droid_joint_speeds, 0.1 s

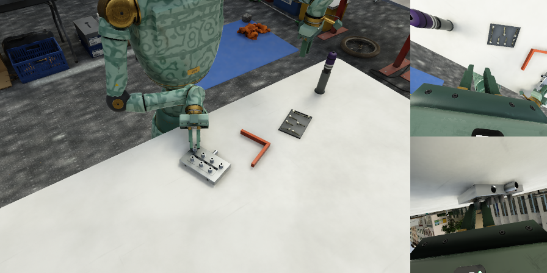R joints 21 22 -70 107 3 -126 -41, 408 -160 43, 75 -46 -47, 52 85 0, 15. L joints 58 69 -39 119 138 -139 113, 400 361 267, 0 0 -100, 30 -95 -1, 24. Torso joints 334. Base. Camera 1048 -539 911, -56 37 -74, 55 83 0

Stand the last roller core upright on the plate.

[0.01, -0.01, -0.01, -0.05, -0.01, 0.03, 0.02, 1.00, 0.00, 0.00, 0.00, 0.00, 0.00, 0.00, 0.00, 0.78, 0.000, 0.000, 0.000, 0.00]
